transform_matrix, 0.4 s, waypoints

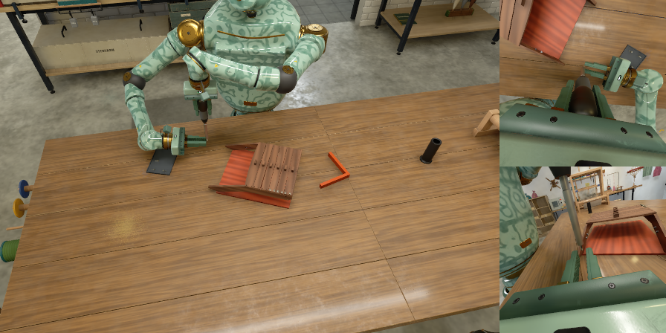R 434 -160 77, -17 98 -9, 99 17 0, 14. L 432 -143 233, 0 0 -100, 17 -99 0, 34. Base. Camera 1370 120 1068, -64 -6 -77, -10 99 0
right matrix: -0.018 0.985 -0.169 0.434 0.091 0.170 0.981 -0.160 0.996 0.002 -0.092 0.077; gripper: 0.014
left matrix: 0.986 0.169 -0.004 0.432 0.169 -0.986 -0.005 -0.143 -0.005 0.004 -1.000 0.233; gripper: 0.034
base: 0.000 0.000 0.000

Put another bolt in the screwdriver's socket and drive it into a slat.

right matrix: -0.034 0.985 -0.167 0.454 0.169 0.170 0.971 -0.144 0.985 0.005 -0.173 0.097
left matrix: 0.992 0.128 -0.004 0.476 0.128 -0.992 -0.004 -0.087 -0.005 0.004 -1.000 0.253; gripper: 0.000
base: 0.000 0.000 -0.001
